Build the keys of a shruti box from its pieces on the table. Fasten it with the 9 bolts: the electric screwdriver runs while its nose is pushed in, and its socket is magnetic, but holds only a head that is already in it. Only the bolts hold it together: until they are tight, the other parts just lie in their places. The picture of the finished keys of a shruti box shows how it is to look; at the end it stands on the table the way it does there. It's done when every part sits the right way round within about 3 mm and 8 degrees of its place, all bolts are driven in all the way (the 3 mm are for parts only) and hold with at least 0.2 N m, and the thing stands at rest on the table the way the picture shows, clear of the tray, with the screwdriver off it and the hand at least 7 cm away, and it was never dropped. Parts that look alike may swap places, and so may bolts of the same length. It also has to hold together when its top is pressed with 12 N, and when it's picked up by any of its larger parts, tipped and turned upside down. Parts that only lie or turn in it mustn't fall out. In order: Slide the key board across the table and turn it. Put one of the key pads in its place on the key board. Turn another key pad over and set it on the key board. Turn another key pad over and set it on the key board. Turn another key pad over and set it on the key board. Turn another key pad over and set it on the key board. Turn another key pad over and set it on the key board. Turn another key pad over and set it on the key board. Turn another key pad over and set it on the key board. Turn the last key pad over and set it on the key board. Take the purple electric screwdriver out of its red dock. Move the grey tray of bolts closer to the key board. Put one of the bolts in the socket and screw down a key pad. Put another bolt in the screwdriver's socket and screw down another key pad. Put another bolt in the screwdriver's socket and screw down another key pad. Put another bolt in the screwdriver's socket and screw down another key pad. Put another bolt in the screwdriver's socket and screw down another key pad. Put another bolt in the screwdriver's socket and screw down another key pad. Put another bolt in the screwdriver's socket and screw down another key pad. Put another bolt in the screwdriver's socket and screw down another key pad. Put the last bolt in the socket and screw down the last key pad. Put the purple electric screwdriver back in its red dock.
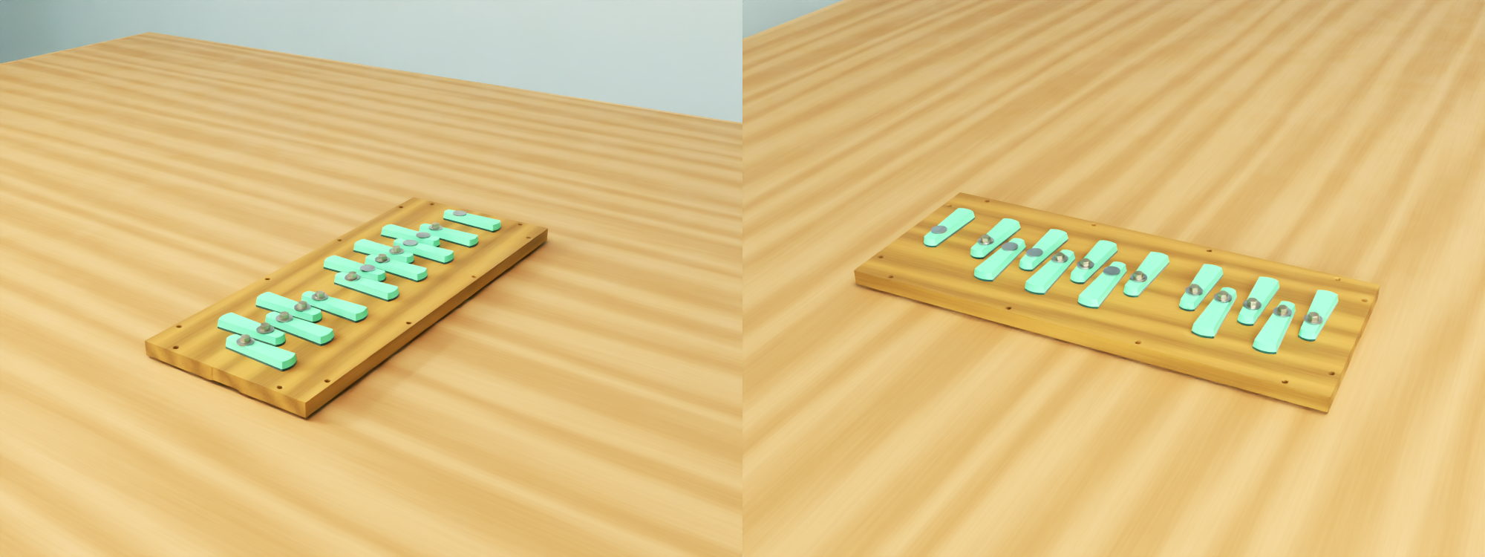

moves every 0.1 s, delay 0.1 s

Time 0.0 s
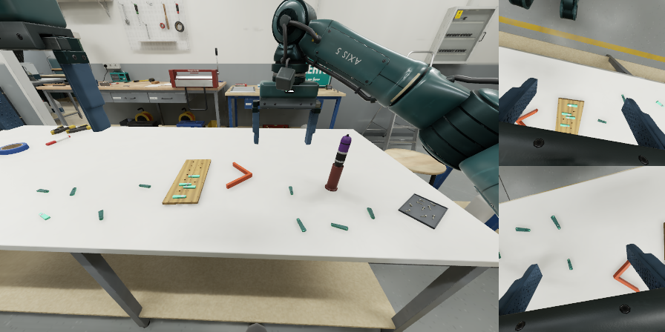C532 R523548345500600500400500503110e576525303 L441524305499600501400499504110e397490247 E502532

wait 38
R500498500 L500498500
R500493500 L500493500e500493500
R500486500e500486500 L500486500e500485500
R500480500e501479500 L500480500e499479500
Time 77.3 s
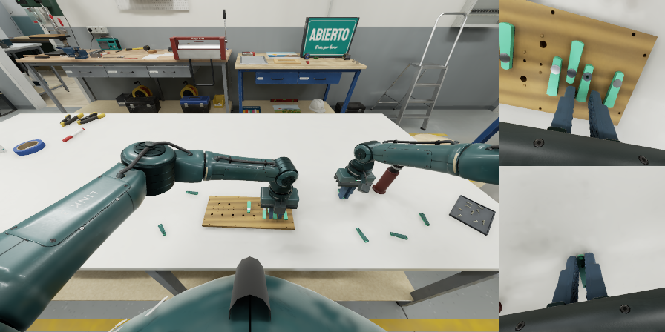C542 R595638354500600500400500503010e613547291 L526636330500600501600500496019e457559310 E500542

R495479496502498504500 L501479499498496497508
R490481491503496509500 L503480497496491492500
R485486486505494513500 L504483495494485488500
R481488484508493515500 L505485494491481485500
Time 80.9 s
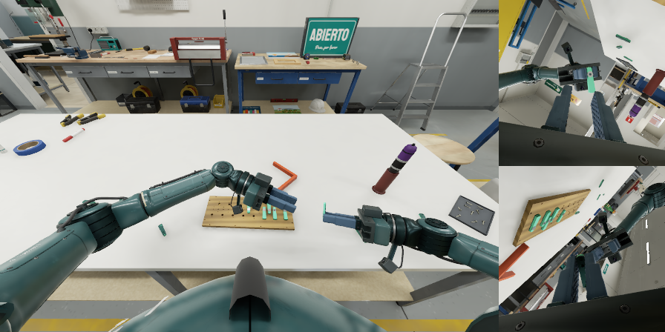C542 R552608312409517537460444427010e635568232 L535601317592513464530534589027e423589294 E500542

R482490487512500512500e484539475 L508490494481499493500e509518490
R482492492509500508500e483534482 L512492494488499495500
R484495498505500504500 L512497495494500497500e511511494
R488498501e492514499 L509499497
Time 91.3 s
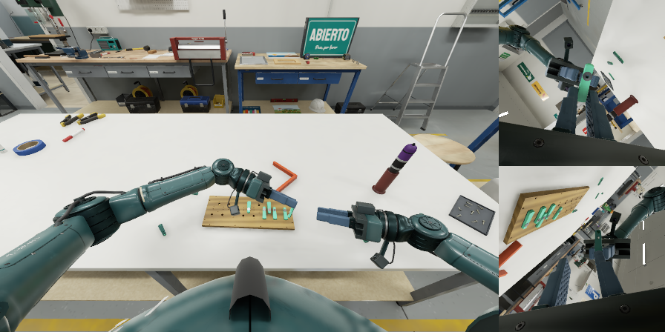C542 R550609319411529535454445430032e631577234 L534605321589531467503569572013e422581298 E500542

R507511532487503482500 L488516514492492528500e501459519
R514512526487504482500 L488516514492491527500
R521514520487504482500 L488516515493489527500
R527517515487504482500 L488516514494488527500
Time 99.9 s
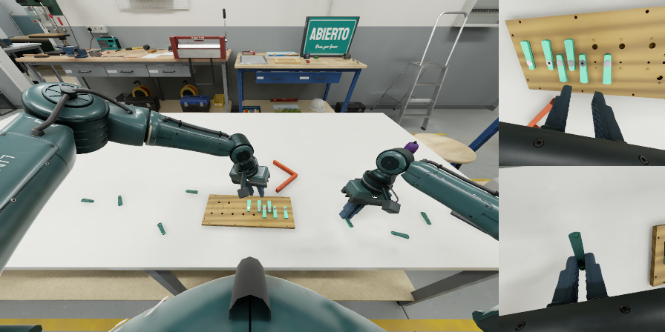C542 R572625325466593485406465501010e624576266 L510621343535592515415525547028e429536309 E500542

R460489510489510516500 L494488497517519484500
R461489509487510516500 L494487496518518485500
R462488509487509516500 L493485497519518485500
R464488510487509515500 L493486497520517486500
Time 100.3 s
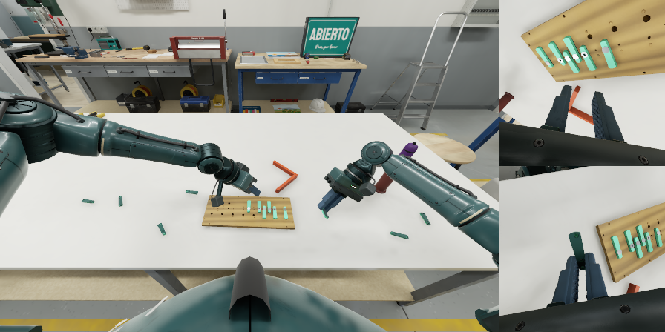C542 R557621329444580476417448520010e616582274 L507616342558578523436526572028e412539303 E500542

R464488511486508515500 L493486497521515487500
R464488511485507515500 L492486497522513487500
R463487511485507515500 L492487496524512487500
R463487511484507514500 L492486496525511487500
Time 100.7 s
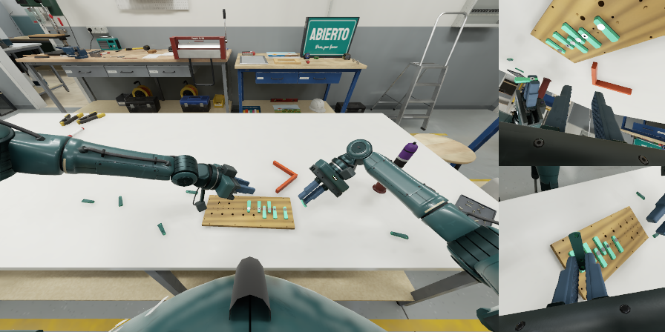C542 R541615334425558469434438542010e605587281 L504610340578555531458508591028e398546295 E500542

R463487511484506514500 L492485496525510488500
R463487512484505514500 L492485496526508489500
R464487512483504514500 L491485495526506488500
R465487512483503514500 L491485495526505488500e488523482
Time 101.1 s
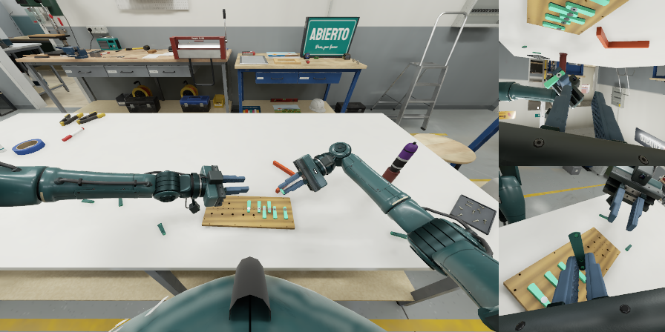C542 R524609339412532464452439563010e592591288 L500603338590527535471478593028e390558286 E500542

R465488511483503514500 L493485496525503489500
R466490509485502512500 L498488499521501491500
R470491505489501509500 L505492502514501494500
R477494501493501506500 L510495503508501497500
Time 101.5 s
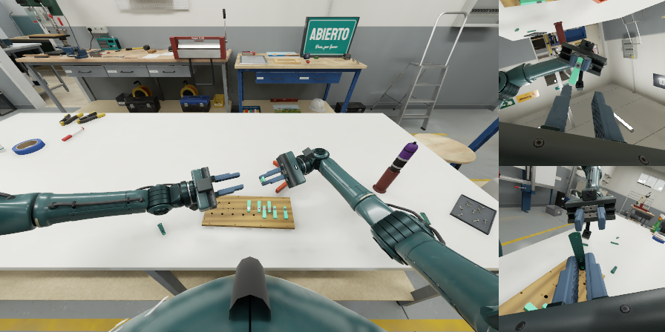C542 R508604344408503462466449579010e578593292 L499597337594499535469450581028e389565282 E500542

R485497498e494501500 L511498504
R492499497 L507500502
L503500501
R500501500
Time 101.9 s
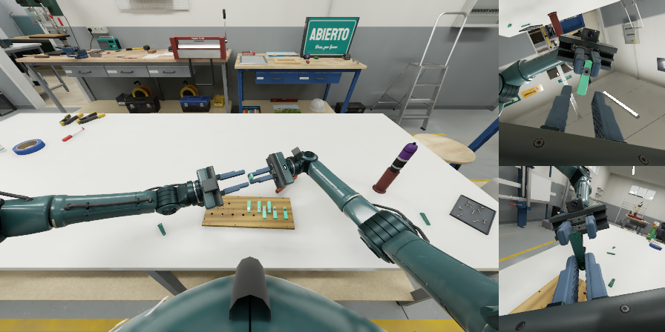C542 R503603343407500463468450580010e576594292 L502597338594498535469448580028e391567284 E500542

L500500500
hold
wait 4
L502501501
L506501503500499499500
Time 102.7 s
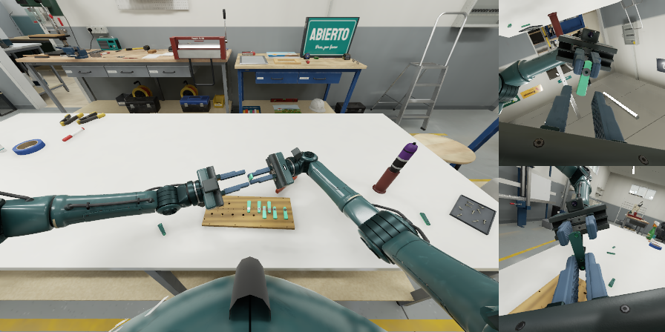C542 R503603343407500463468450580010e576593292 L502597338594498535469449580028e391568284 E500542

L509501504
L509500503
L506499502501500500500
L503500501
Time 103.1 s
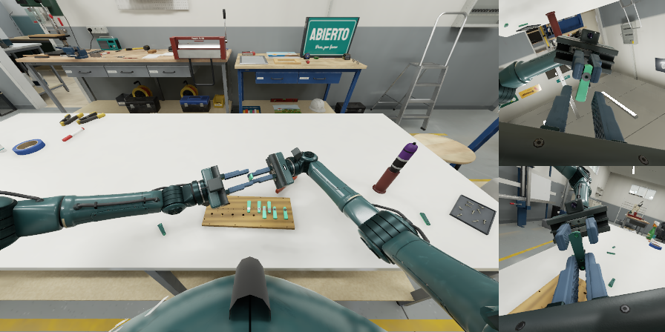C542 R503603343407500463468450580010e576593292 L505597339593497536468448579028e394570285 E500542

hold
hold
L500500500500500500473
hold
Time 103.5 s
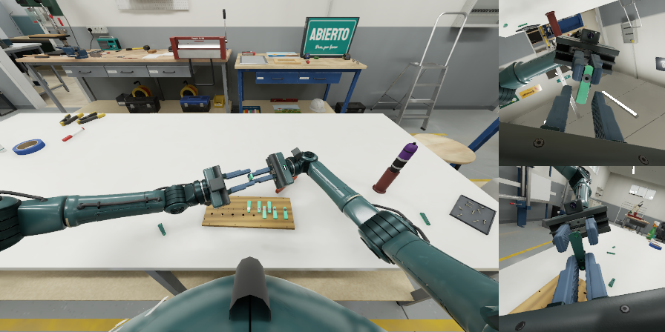C542 R503603343407500463468450580010e576593292 L506597339593497536468448579026e394570286 E500542

hold
hold
hold
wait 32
R500500500500500500515
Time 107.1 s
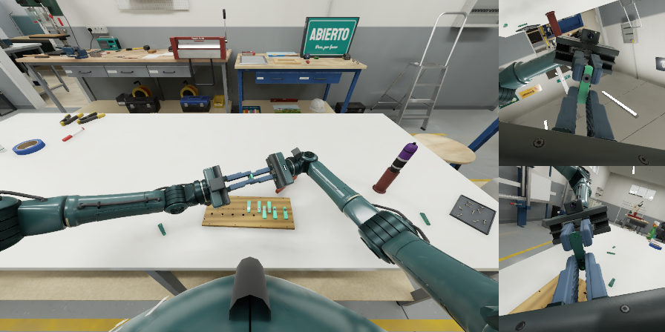C542 R503603343407500463468450580010e576593292 L506597339593497536468448579013e394570285 E500542

R500500500500500500514
hold
hold
hold
R503500502 L496500498
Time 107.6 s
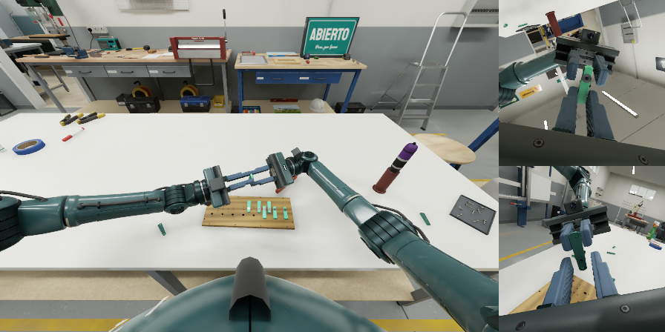C542 R503603343407500463468450580024e576593292 L505597339593497536468448579013e394570285 E500542

R508500503500500500508 L491500496
R518501504499500498500 L486502494501500503500
R528503503498500494500 L485505493503500507500
R537507498497500487500 L491510494506501515500
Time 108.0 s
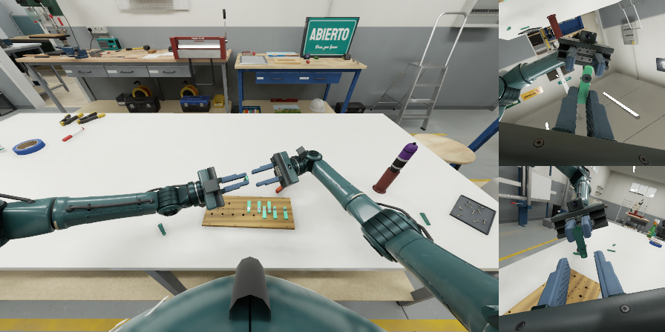C542 R511604344407504463466452581032e580592292 L500598337593501536470445578013e390568282 E500542

R543510493495501481500 L499513496508502522500
R547511489494503478500 L505515497509503526500
R547512486493504476500e545488483 L507516498510505528500
R548512485493505475500 L507516498510507528500
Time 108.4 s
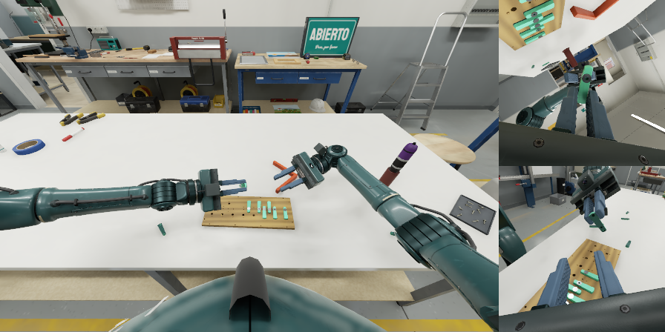C542 R531609340411530465457473586032e598588286 L501605336589530534498428569013e390559286 E500542

R550512485494506475500 L506515497509508528500
R551514485495507475500 L506515496508510528500
R550514485495508476500 L505515497507511527500
R551513485495509476500 L504515497506513527500
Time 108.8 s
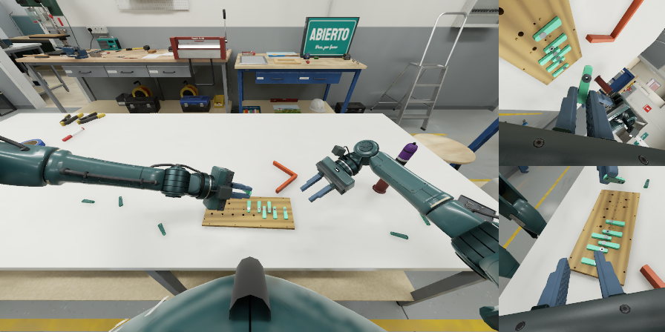C542 R553615333425559471461497592032e614581277 L504611334575561528538427557013e403537298 E500542

R549511486496509477500 L504515496505513526500
R538508490498508483500 L502510498504510520500
R524506494499505489500 L501506500502507512500e540471503
R516504496499503492500 L500504499501505508500e527484500
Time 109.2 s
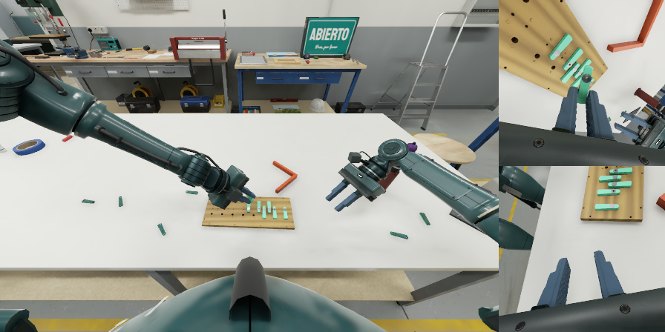C542 R570619329440576476473509596032e623575269 L505616333557579521566440544013e427516304 E500542

R515503496500503493500 L501504500501505507500e521489500
R516503496500504494500 L502504499501505507500
R515503496500504494500 L502504498501505508500e507501502
R518505495499504492500 L501505499500506509500
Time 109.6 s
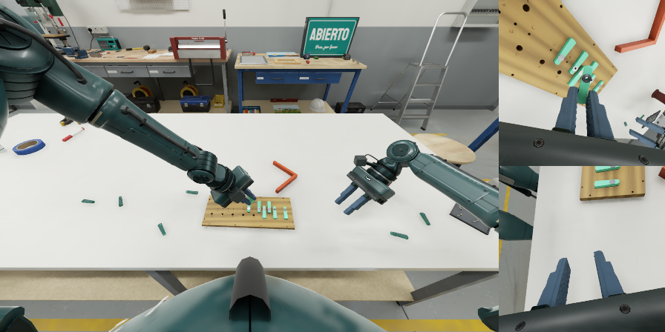C542 R578620327448583479481512597032e626572266 L506618333548586518577449537013e434514304 E500542

R531507493500508487500 L501508498500511514500e493522507
R546509490501512481500e516480478 L502511497500516520500e502527510
R552510486502514478500 L504512496499519523500e511530512
R553510485502515478500 L503513496497519523500e522526511
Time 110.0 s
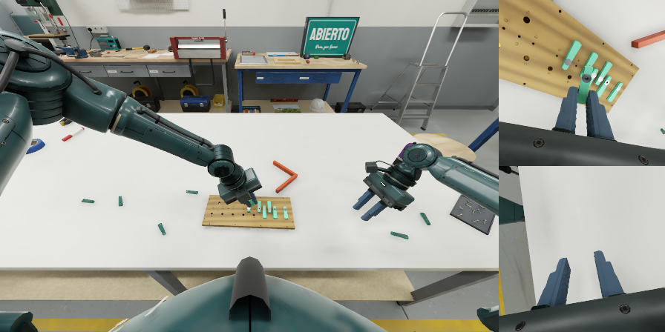C542 R598625321471595489503513599032e632565257 L507623332523597508596476516013e434525308 E500542

R553510485503515479500 L502514497496518521500
R551508487505515481500 L502514499496516518500
R542510490505512484500 L502517499497511512500
R531512493503509488500 L501519499498506506500
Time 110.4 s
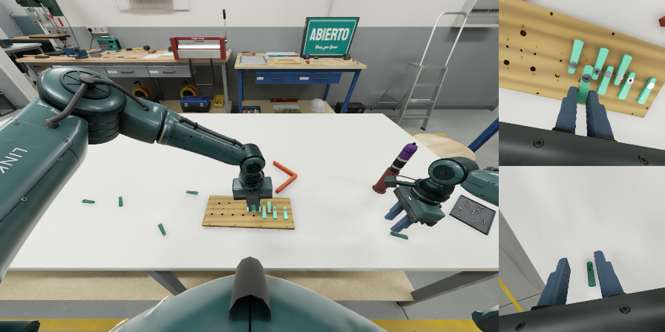C542 R618629316496600498525503597032e636557247 L508630331501600501600499497013e447533311 E500542

R517511496502505493500 L499517499
R507509499 L499512500
R501505500 L500506500501500500500
R500502500500500500500
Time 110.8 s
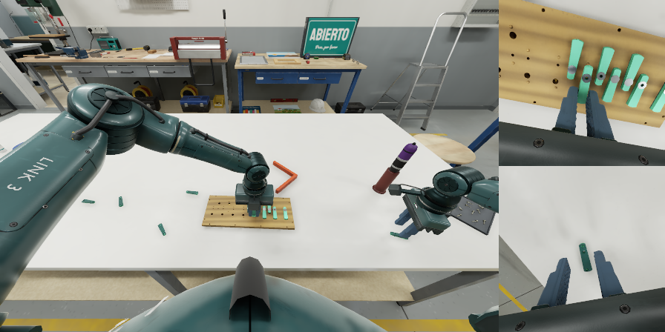C542 R621632316500600500528500596032e637556245 L507635331500600501600500495013e449537311 E500542

L500500500
hold
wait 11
R500502500 L500501500
R500505501500501500500 L500503501499501500500
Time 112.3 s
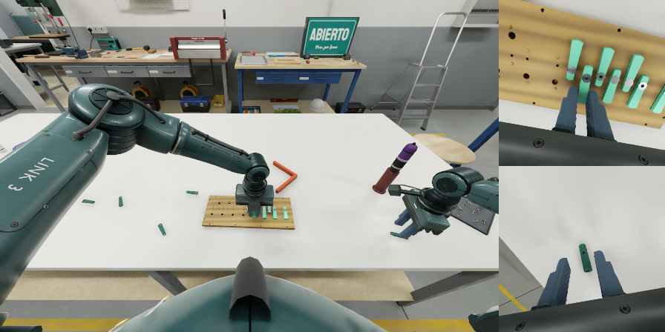C542 R621633316500600500528500596032e637556245 L507635331500600501600500496013e449537311 E500542

R500510501 L500505501
R500514502 L499506500499501500500
R500514501500501500500 L499506499
R499512501 L499504500
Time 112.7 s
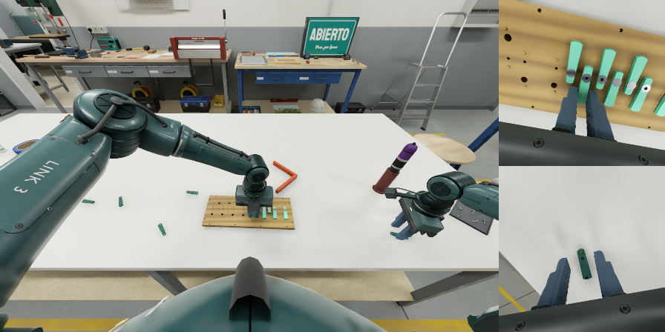C542 R621638316500600500530500595032e636559247 L507637331500600499600500494013e449539311 E500542

R499509500 L500503500
R500506500 L500503500
hold
hold
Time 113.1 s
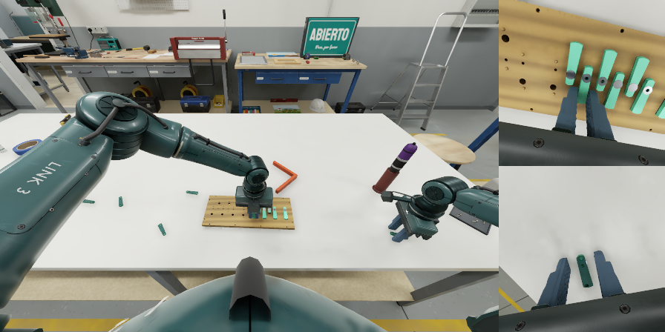C542 R621641316500600500530500595032e636560247 L507638332500600500600500494013e449540311 E500542

R500500500500500500468
hold
hold
hold
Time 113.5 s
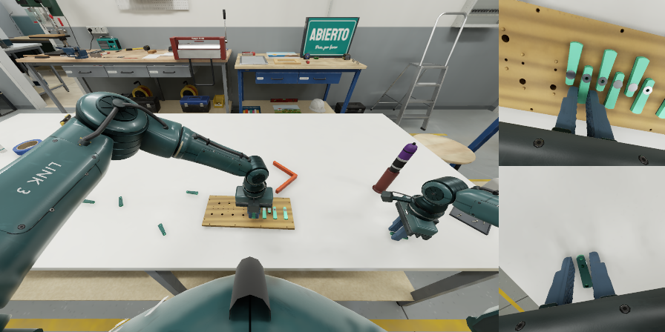C542 R621641316500600500530500595012e636560247 L507638332500600500600500494013e449540311 E500542

hold
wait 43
L499502499500500500515
L499502499500500500506
hold
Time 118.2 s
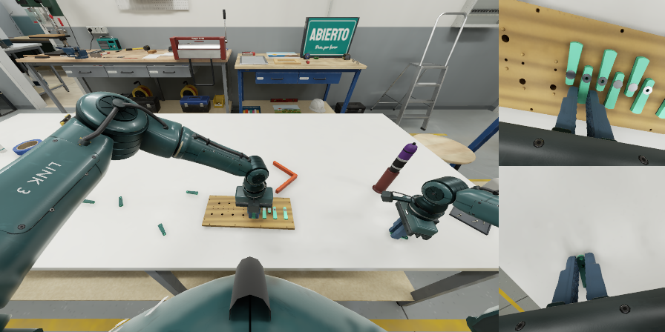C542 R621641316500600500530500595010e636560247 L507638331500600500600500494019e449540311 E500542

hold
R500498500 L499499500
R500493500 L499494500
R499486500 L501486500500500499500
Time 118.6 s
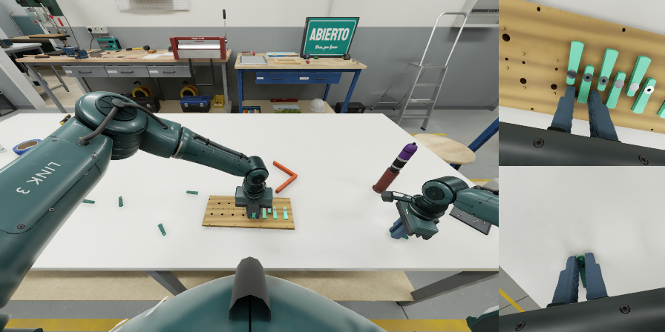C542 R621639316500600500530500595010e636559247 L507637331500600500600500494019e448539311 E500542

R497480500499500501500 L502479499500501498500
R490476500498499505500 L504477496502503494508
R480474499496498511500 L508478492505505489500
R470475496493498516500 L513479489508507484500
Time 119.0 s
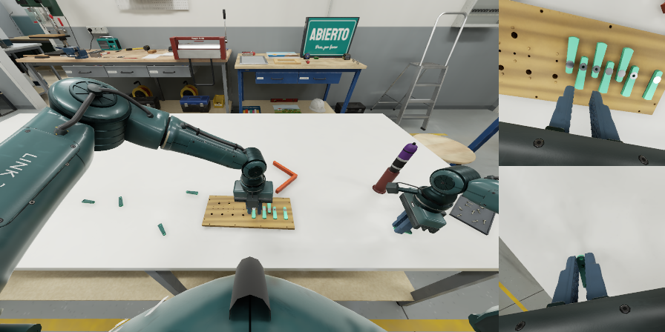C542 R616629316492600496528506596010e636557246 L509627329510599503599491489027e442533310 E500542

R463477495492498521500 L516480487510508480500
R460477496492498523500 L518480485511509478500e475487494
R459476496491498523500 L518480484512510478500
R460475496491498523500 L518480484513509479500
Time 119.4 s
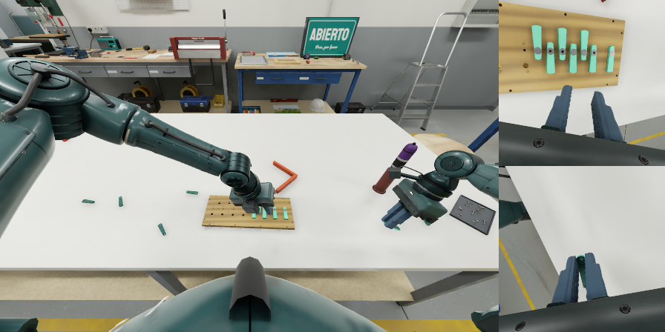C542 R599619314461590484520526594010e635559250 L516618323542590516589464472027e431527308 E500542

R460474496492498524500 L517479483513509479500
R461474496493498524500 L516479482514508479500
R460474496493498524500 L516478483515507479500
R459474496492498524500e495509510 L515477485516506479500
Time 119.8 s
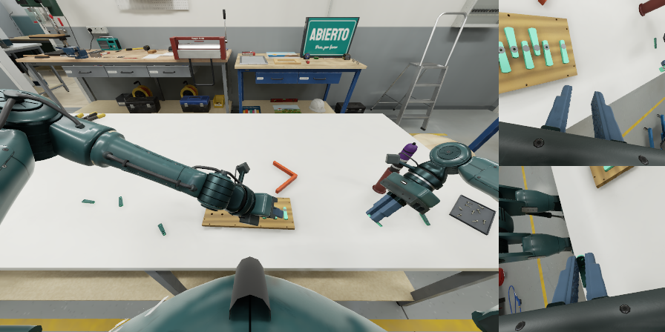C542 R582607312432568473505541591010e633564254 L524609315570567525569446452027e417542306 E500542

R460473497492498524500 L514477485517506480500
R461473498493499523500 L513477485518505480500
R461473497493499524500 L514477484518503480500
R461472497493499524500 L514478484518502480500
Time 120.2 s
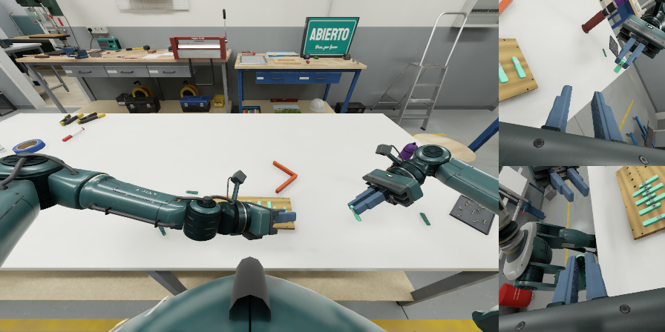C542 R562593311412531464483550585010e630569258 L531596306589531533545443431027e408566298 E500542

R462472497493500524500 L514478485518502480500
R464475497494500521500 L514481489516501484500
R468481496495500516500 L517487495512500488500
R475488496497500510500 L517493500507500493500
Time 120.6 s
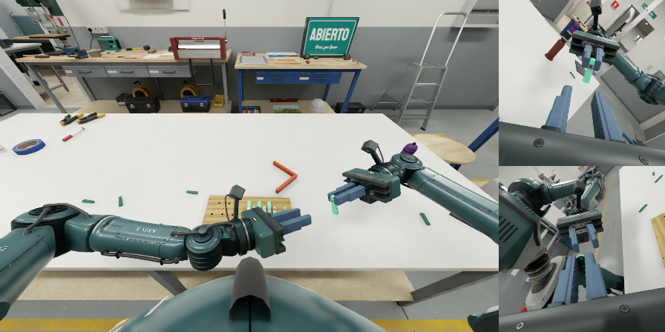C542 R548584309408505462469550581010e626576261 L536589303593505536533450420027e410587289 E500542

R483495496498500505500 L514497502503500497500
R491498497 L509499502
L504500501
R499500499
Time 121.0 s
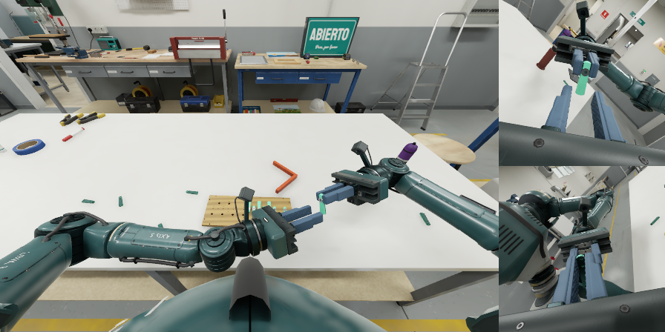C542 R543582308407500462467550580010e625578261 L540589303593502536532451419027e414590289 E500542

hold
hold
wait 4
L503501501
L508502503499499500500
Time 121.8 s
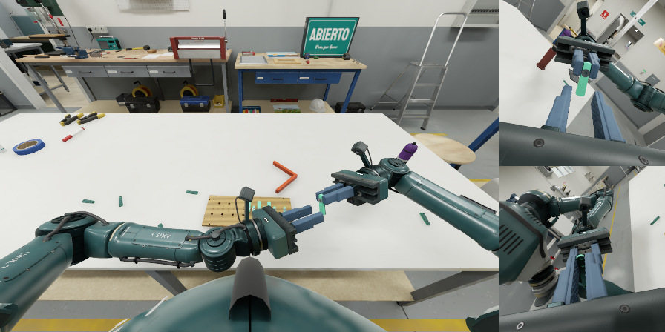C542 R543582308407500462467550580010e625578261 L541589303593502536532451419027e415590289 E500542

L510502504
L510501503500499499500
L506500502
L502500501
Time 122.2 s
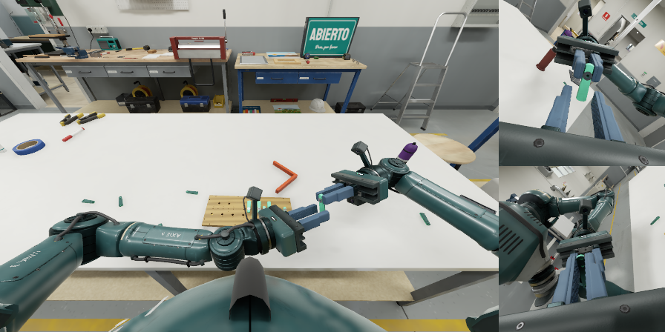C542 R543582308407500462467550580010e625578261 L545589305593501537533450420027e419591290 E500542

hold
L500500500500500500473
L500500500
hold
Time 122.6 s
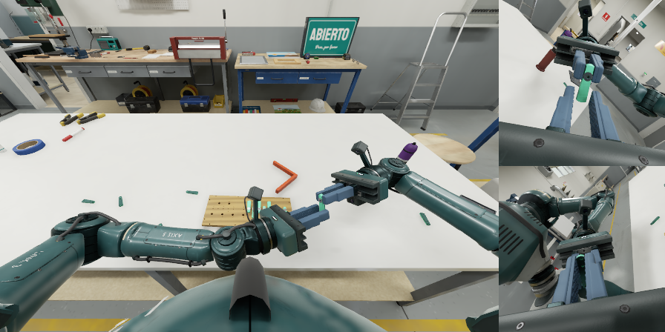C542 R543582308407500462467550580010e625578261 L545589305593501537533450420013e419591290 E500542

hold
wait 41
R501500500500500500515
R501500500500500500514
hold
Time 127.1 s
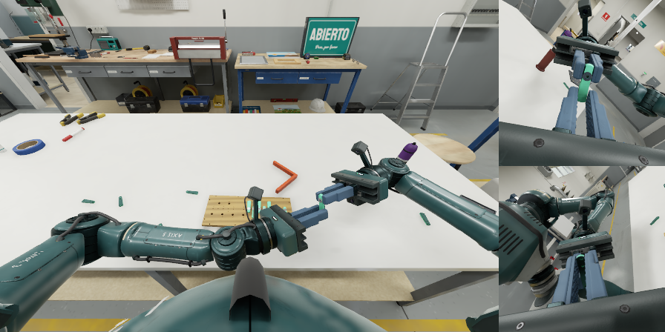C542 R543582308407500462467550580020e625578261 L545589305593501537533450420012e419591290 E500542

hold
R501500501 L499500499
R504500502 L495500498
R510501504501500500500 L490500497499500501500
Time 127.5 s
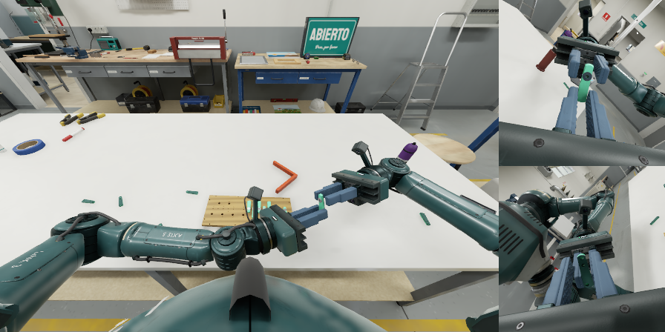C542 R544582309407500462467550580024e625578261 L544589304593501537533450420012e418591289 E500542

R520503506504500499500 L483502496498500503500
R529506508508500496508 L479507498495500506500
R537512508514499493500 L479512504490499510500
R543518507520498490500 L481516511487499514500
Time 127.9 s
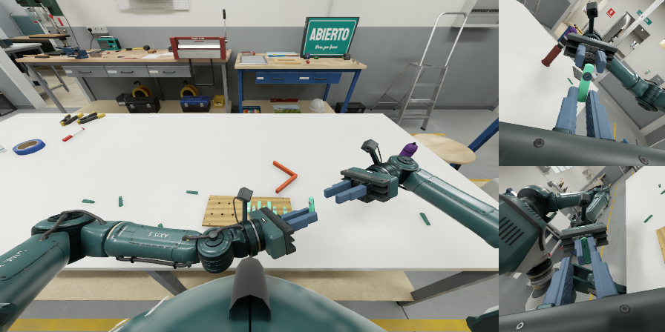C542 R556585312408510462470542586032e627575260 L535592304592513537538447424012e410583291 E500542

R547522507523496489500 L483519513485499516500
R548523507525494488500 L483520514484498517500
R548523507525493487500 L482520515484496518500
R550522507525492486500 L481520516484496519500
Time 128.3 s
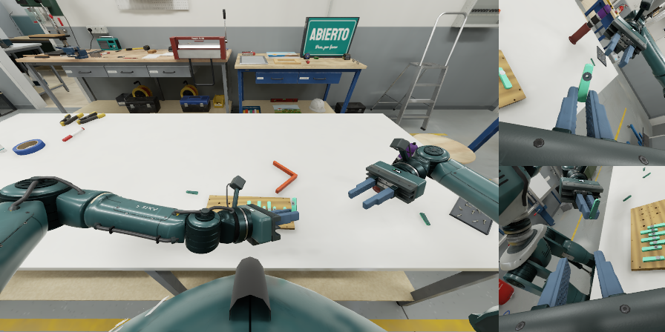C542 R577595315415540465468514594032e629571259 L528601310584543534554442439012e408562299 E500542

R550522507524490486500 L481520515484496519500
R548522507523489486500 L482520514485495518500
R549522508523488486500e504490499 L481520515485494518500
R549522508522486486500 L479519515486493519500
